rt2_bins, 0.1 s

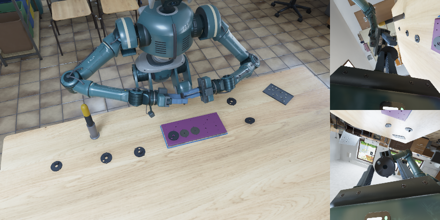R 392 -43 220, 16 97 -19, -86 4 -50, 65. L 386 -25 229, 1 -100 -7, 51 7 -85, 7. Base. Camera 1074 -352 1031, -61 20 -77, 31 95 1

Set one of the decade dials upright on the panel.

0 128 128 128 128 128 128 87 128 128 128 128 128 128 255 128 128 128
